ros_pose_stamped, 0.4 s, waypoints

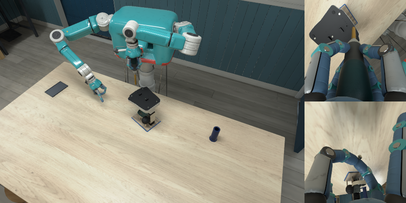R 367 -203 71, -1 41 -91, -48 80 36, 0, tips 0 -4 111, 81 0 120, 0 6 111, -81 0 120. L 379 65 387, 0 0 -100, -34 -94 0, 22, tips 0 17 122, 20 0 123, 0 -18 122, -16 0 122. Base. Camera 1212 430 1079, -64 -21 -74, -29 96 -1
right_pose: {position: {x: 0.3666, y: -0.2032, z: 0.0715}, orientation: {x: -0.243, y: 0.947, z: 0.202, w: 0.047}}
right_gripper: {position: 0.0000}
right_thumb: {thumb_x: 0.0000, thumb_y: -0.0042, thumb_z: 0.1111}
right_index: {index_x: 0.0806, index_y: 0.0000, index_z: 0.1202}
right_middle: {middle_x: 0.0000, middle_y: 0.0062, middle_z: 0.1113}
right_ring: {ring_x: -0.0807, ring_y: 0.0000, ring_z: 0.1202}
left_pose: {position: {x: 0.3794, y: 0.0653, z: 0.3869}, orientation: {x: -0.985, y: 0.174, z: -0.001, w: 0.000}}
left_gripper: {position: 0.0224}
left_thumb: {thumb_x: 0.0000, thumb_y: 0.0174, thumb_z: 0.1223}
left_index: {index_x: 0.0196, index_y: 0.0000, index_z: 0.1225}
left_middle: {middle_x: 0.0000, middle_y: -0.0184, middle_z: 0.1224}
left_ring: {ring_x: -0.0156, ring_y: 0.0000, ring_z: 0.1225}
base: {forward: 0.0000, left: 0.0000, turn_left: 0.000}

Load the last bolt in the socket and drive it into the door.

right_pose: {position: {x: 0.3704, y: -0.2125, z: 0.0908}, orientation: {x: 0.110, y: 0.944, z: 0.308, w: -0.040}}
right_thumb: {thumb_x: 0.0000, thumb_y: 0.0053, thumb_z: 0.1031}
right_index: {index_x: 0.0844, index_y: 0.0000, index_z: 0.1169}
right_middle: {middle_x: 0.0000, middle_y: -0.0086, middle_z: 0.0991}
right_ring: {ring_x: -0.0847, ring_y: 0.0000, ring_z: 0.1173}
left_pose: {position: {x: 0.3791, y: 0.0652, z: 0.3878}, orientation: {x: -0.985, y: 0.174, z: -0.001, w: 0.000}}
left_gripper: {position: 0.0078}
left_thumb: {thumb_x: 0.0010, thumb_y: -0.0056, thumb_z: 0.1073}
left_index: {index_x: -0.0139, index_y: 0.0020, index_z: 0.0996}
left_middle: {middle_x: 0.0050, middle_y: 0.0126, middle_z: 0.1004}
left_ring: {ring_x: 0.0124, ring_y: 0.0020, ring_z: 0.1035}
base: {forward: 0.0002, left: 0.0000, turn_left: 0.000}
